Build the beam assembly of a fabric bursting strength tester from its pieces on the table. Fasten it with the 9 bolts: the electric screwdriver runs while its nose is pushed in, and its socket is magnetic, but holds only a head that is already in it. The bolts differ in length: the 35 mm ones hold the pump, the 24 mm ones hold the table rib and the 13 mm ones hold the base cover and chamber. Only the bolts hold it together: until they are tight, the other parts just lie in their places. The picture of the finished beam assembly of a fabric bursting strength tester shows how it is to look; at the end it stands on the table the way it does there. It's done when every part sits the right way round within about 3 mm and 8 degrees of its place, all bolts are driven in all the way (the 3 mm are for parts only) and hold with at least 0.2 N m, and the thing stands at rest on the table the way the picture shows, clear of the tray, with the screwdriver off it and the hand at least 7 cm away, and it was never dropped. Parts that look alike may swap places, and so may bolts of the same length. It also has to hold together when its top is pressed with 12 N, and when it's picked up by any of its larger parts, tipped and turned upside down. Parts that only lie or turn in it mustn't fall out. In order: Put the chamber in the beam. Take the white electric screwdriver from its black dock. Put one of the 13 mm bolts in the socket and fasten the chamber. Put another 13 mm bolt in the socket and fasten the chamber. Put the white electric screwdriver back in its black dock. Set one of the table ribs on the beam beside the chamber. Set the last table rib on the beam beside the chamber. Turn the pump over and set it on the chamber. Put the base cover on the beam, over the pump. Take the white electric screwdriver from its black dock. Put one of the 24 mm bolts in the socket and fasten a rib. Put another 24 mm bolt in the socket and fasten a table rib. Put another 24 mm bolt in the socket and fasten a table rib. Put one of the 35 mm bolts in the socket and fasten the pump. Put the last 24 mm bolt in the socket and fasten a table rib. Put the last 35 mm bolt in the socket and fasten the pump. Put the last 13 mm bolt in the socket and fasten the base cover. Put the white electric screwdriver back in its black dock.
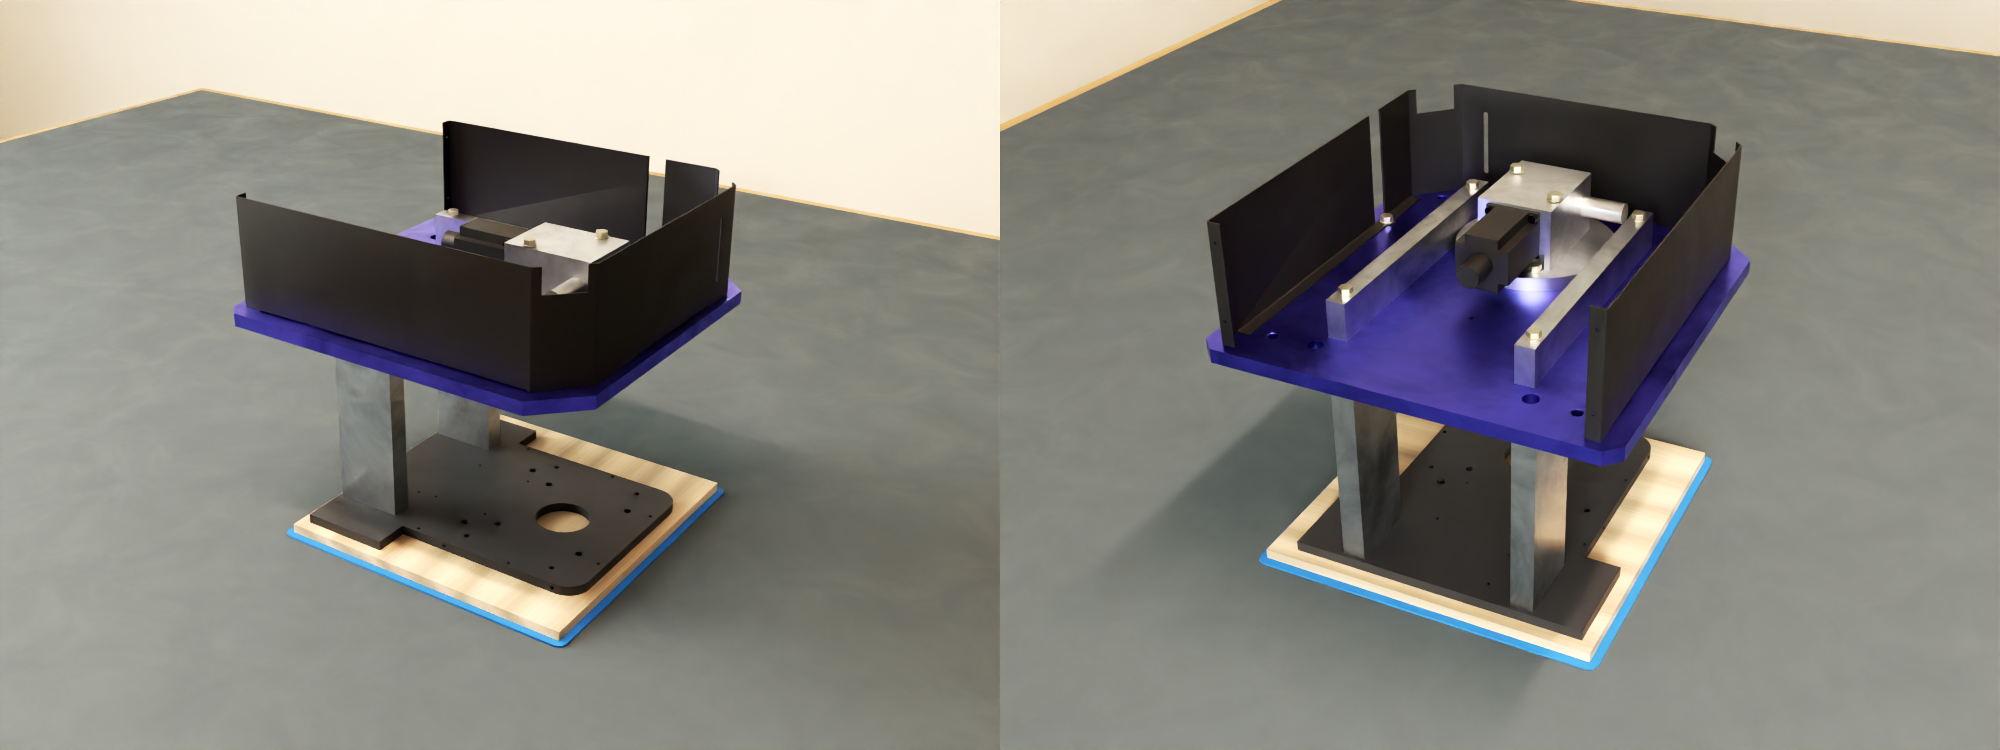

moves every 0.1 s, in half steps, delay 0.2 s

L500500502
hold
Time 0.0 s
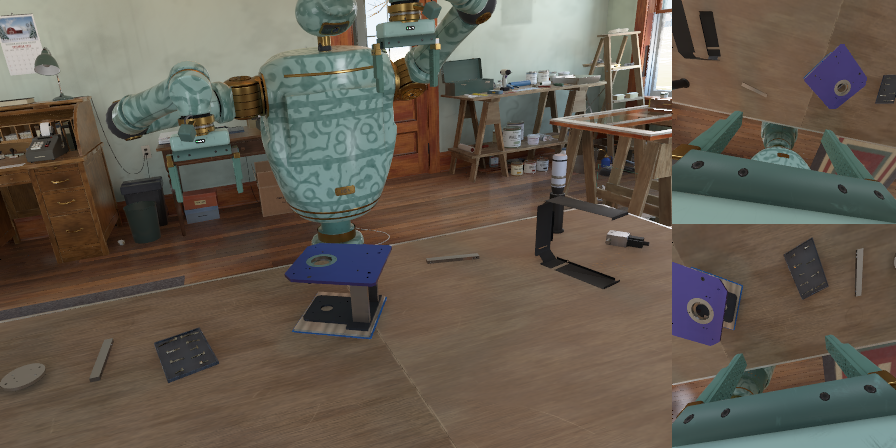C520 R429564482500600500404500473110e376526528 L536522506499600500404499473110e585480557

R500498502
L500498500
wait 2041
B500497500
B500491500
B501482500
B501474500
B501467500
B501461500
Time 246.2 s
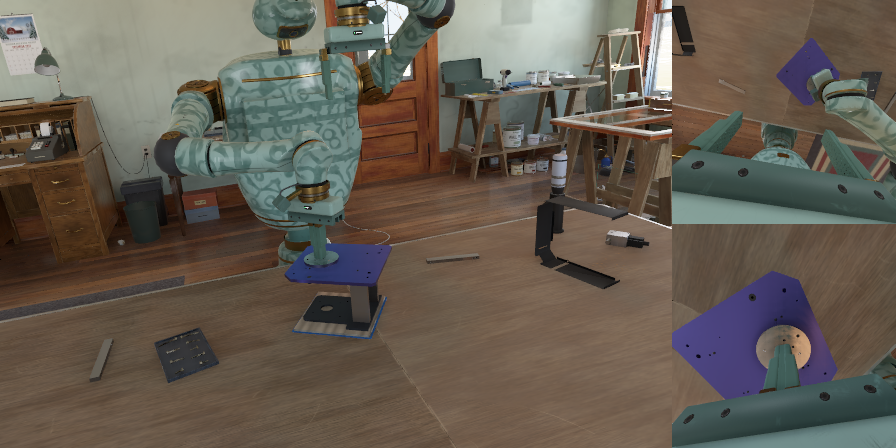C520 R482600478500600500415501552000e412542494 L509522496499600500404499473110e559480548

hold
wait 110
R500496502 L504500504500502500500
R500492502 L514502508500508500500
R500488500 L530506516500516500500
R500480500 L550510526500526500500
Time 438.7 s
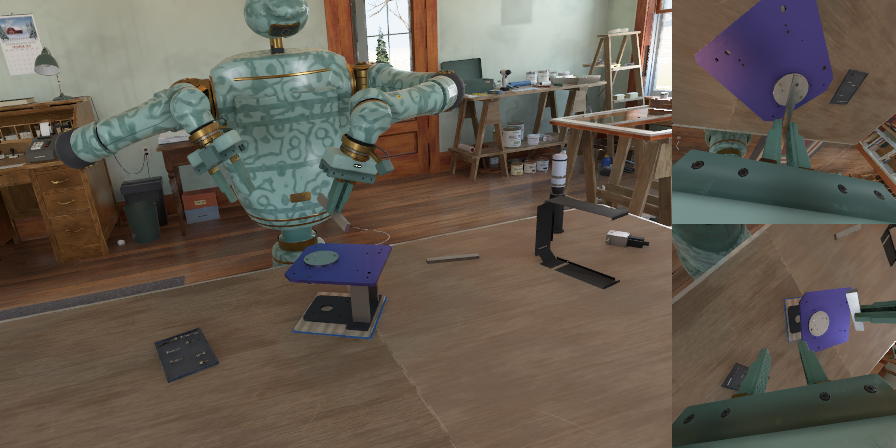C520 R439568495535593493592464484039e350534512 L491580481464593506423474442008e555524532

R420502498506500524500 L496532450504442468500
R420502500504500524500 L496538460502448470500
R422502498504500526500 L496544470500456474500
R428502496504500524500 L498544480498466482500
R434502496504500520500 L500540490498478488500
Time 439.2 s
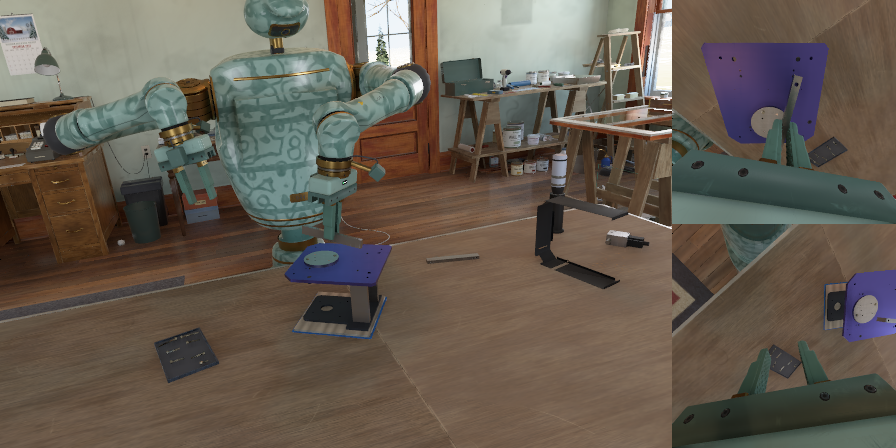C520 R417569494514599497598486484039e342528520 L490590467491600502458498409008e534522524

R452500498502500514500 L500528498500490494500
R468498500502500510500 L498518502
R484498500 L500508502
hold
L500500502
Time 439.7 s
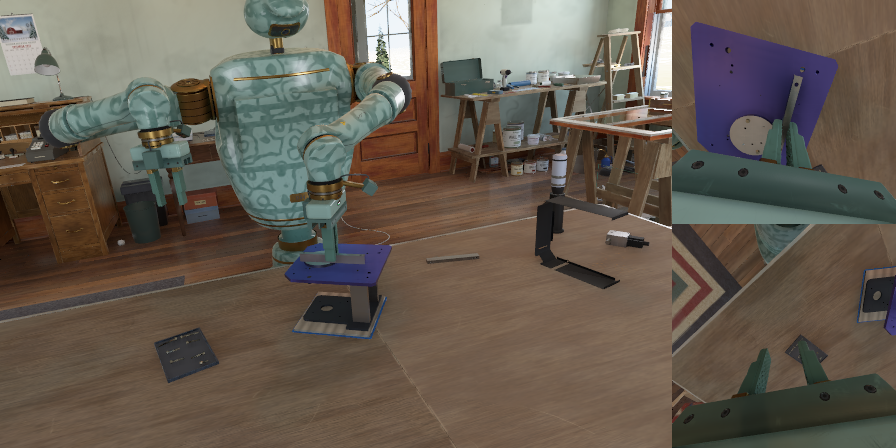C520 R404569493500600500599500484039e339526524 L490598465499600501472500404008e529525524

R500500502
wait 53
L498502500
L498506498
L498506498500500498500
L500504500
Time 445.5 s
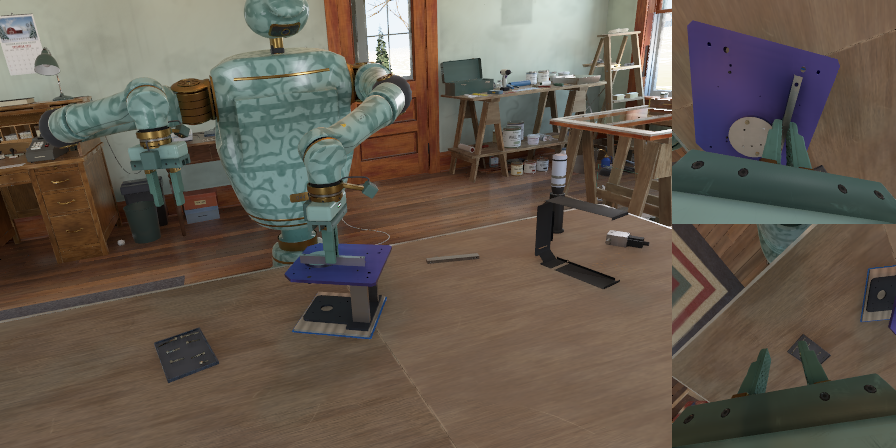C520 R404569493500600500599500484039e339526524 L489599465499600501472500404008e528526524

L502502500
L502502500
L500502502
hold
L502500502
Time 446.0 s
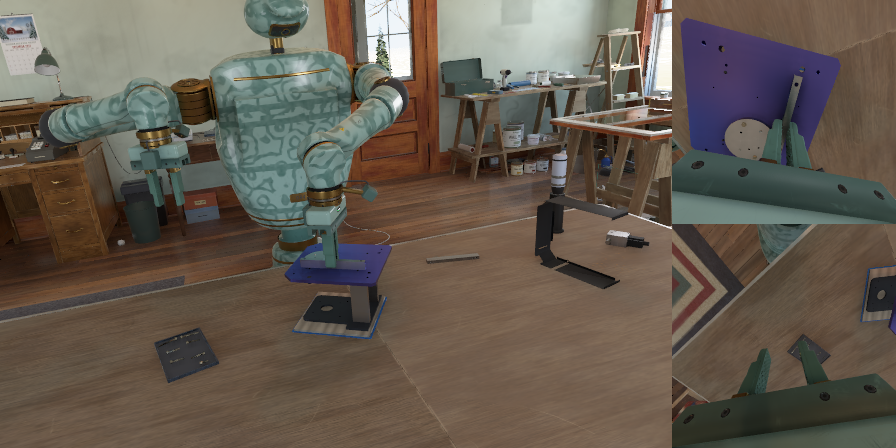C520 R404569493500600500599500484039e339526524 L489601465500600501472501404008e527527524

L502500500
L502502500
L502500502
hold
L500498504
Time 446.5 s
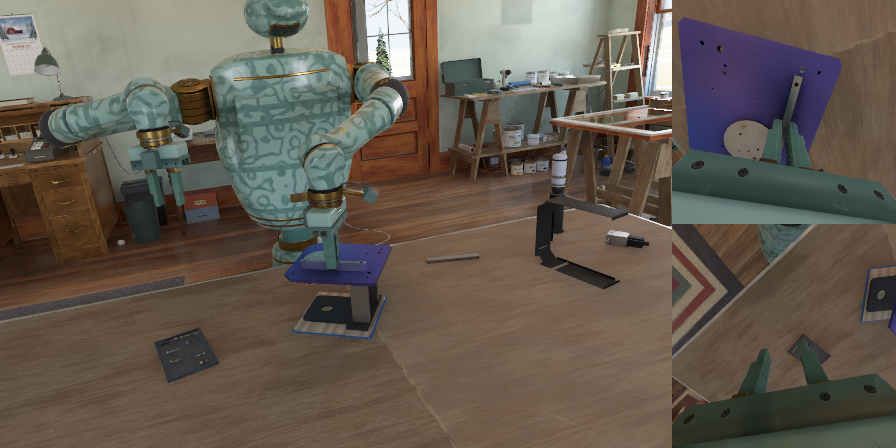C520 R404569493500600500599500484039e339526524 L490601465500600501472501404008e527528524

hold
L498500502
L498500500
L498500498
hold
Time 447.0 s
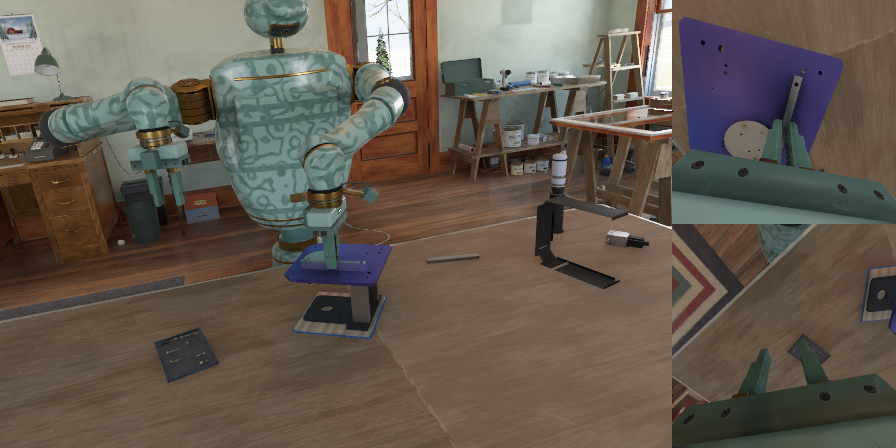C520 R404569493500600500599500484039e339526524 L490601465500600500472500404008e527528524

L500500502
hold
hold
hold
hold
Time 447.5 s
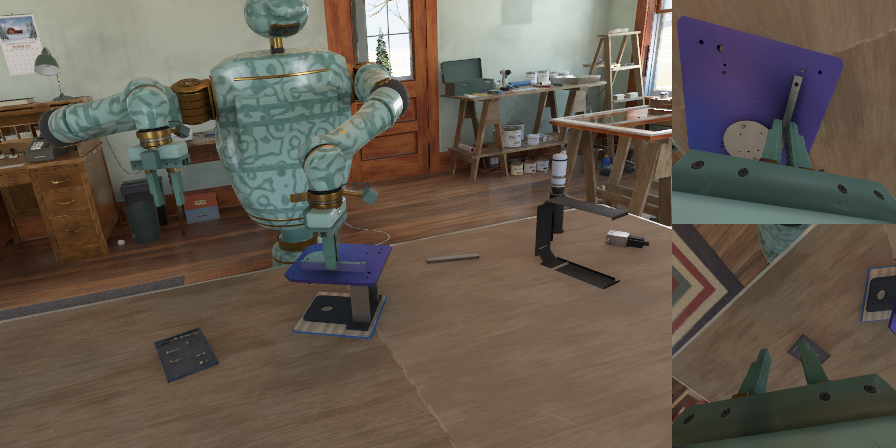C520 R404569493500600500599500484039e339526524 L489602465500600501472500404008e527528524

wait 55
L500502500500500500515
L500502500500500500510
hold
hold
hold
L500498502
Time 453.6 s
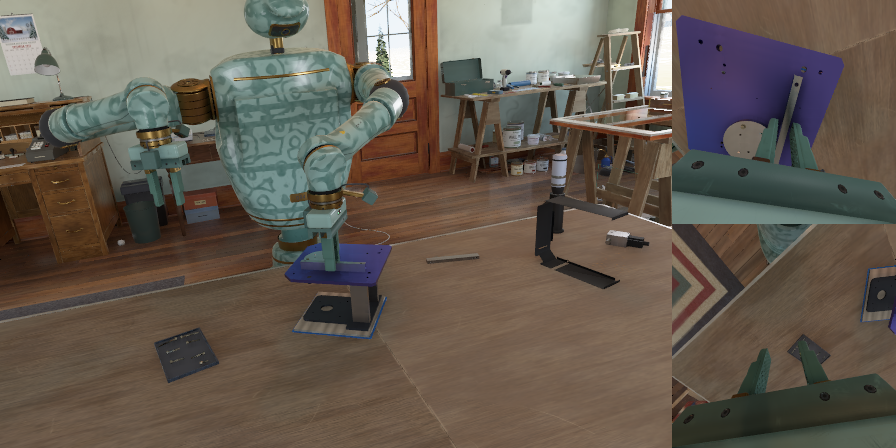C520 R404569493500600500599500484039e339526524 L489602465500600501472501404018e527528524

hold
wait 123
L500496500
L500490502
L502480504500502500500
L504472506500506500500
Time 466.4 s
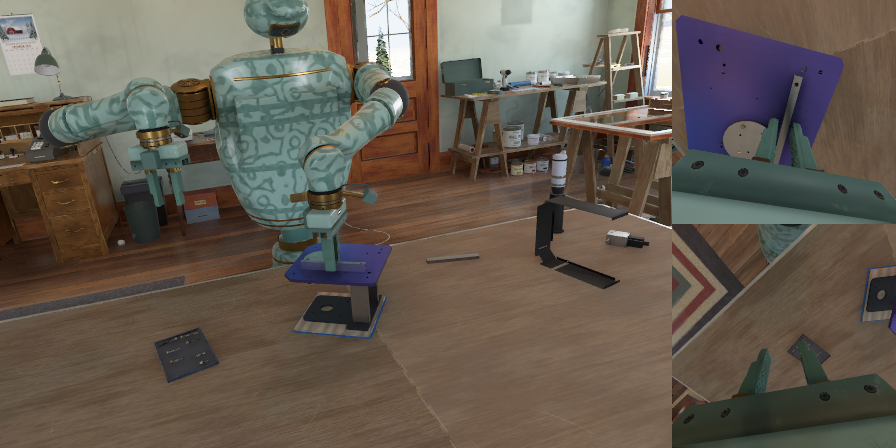C520 R404569493500600500599500484039e339526524 L489601465500600501472501404018e527528524

L512466514500514500500
L520464524500528500505
L534472534500542500500
L548486546502556502500
L556496554502564502500
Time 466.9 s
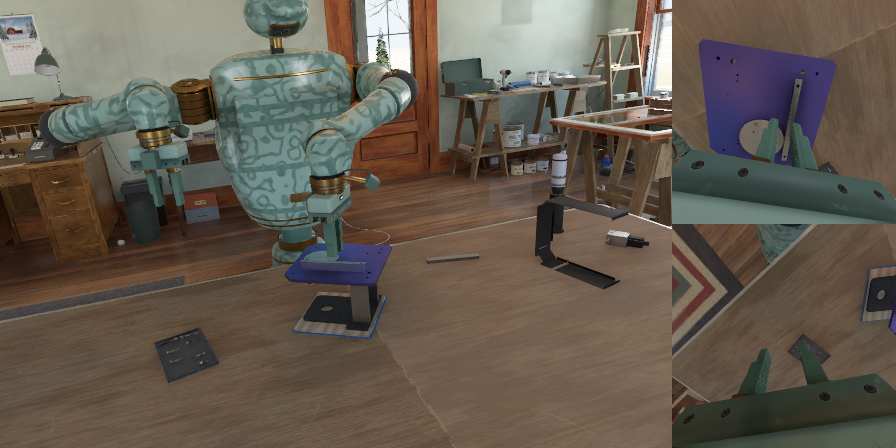C520 R404569493500600500599500484039e339526524 L493593469500600500457500410023e538522525

L560502560502566500503
L562510562502566500500
L562516562502568500504
L560520562502568500500e570514546
L558522560502568500503
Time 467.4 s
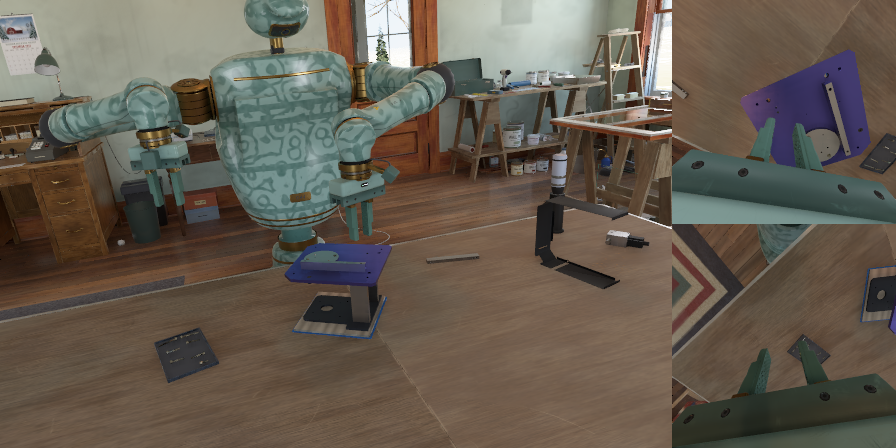C520 R404569493500600500599500484039e339526524 L508594484499600500413499451030e561524535

L558522560502568500500
L560524562502568500500
L560524560500566500500
L558524560500566500503
L556526560502566498500
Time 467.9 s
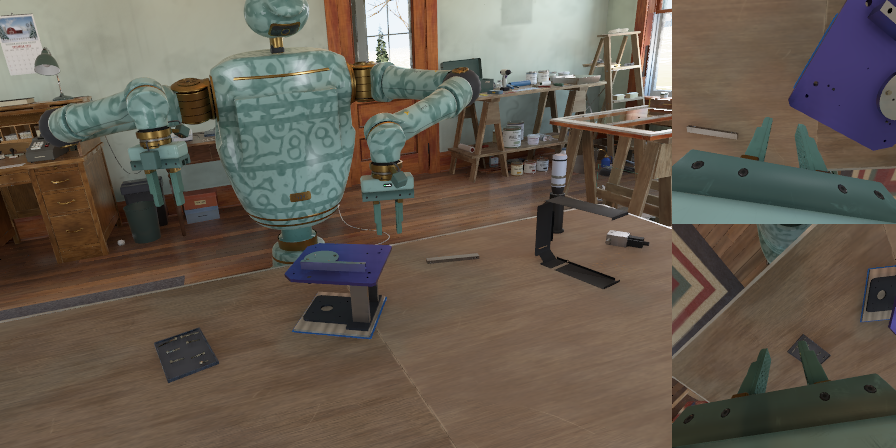C520 R404569493500600500599500484039e339526524 L524600500499600500401499513033e578529550

L556528560502568498500
L554532556500568500500
L554534554500566500500
L552538552502566500500
L550544552502568500500
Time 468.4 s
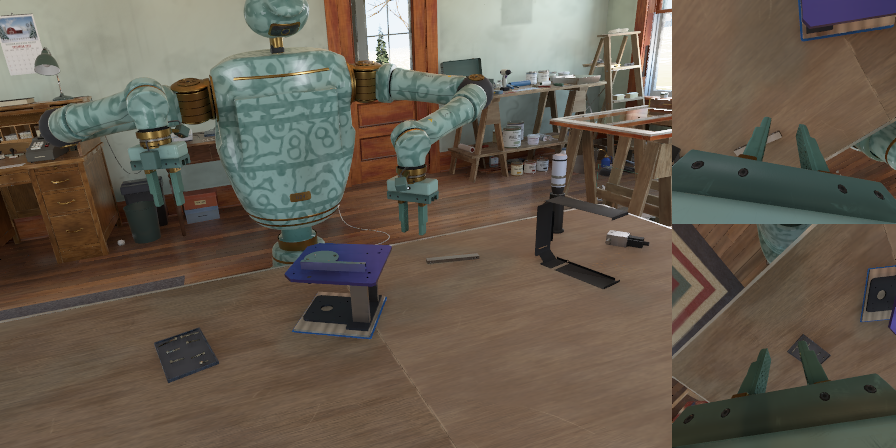C520 R404569493500600500599500484039e339526524 L540608516499600500429500570036e589535569

L544548548500566500500
L538550542500560500500
L530552532500550500500
L520548520500536500500
L510536512498522500500
